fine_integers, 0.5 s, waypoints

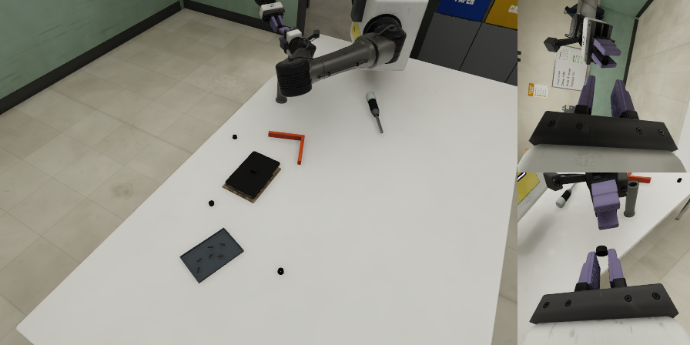R 405 -114 166, -38 82 -43, 90 43 0, 17. L 380 -26 174, 44 -90 -2, -5 0 -100, 28. Base. Camera 418 1364 865, 3 -67 -74, -100 -5 0
40511,-11375,16617,-11150,-17648,-7117,1666,37999,-2601,17447,-5153,19982,-19704,2818,0,0,0

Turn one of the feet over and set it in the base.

40511,-11450,16663,-11157,-17656,-7115,44,40078,-8110,17473,-4361,19774,-19851,2818,6,-1,0
